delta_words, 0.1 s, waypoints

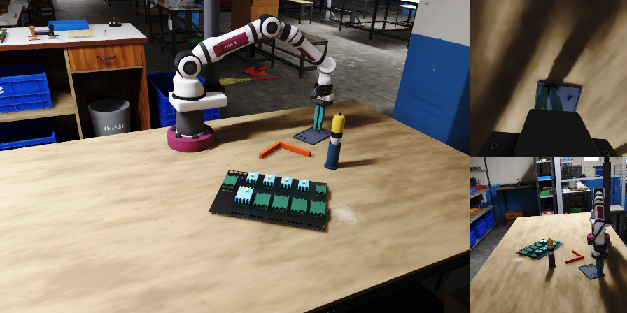R 348 603 1409, 0 100 0, 75 0 -66, 6. Camera 621, 1 47 88, 100 -2 0

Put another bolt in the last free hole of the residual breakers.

R left 6 up 11 near 10 close 6
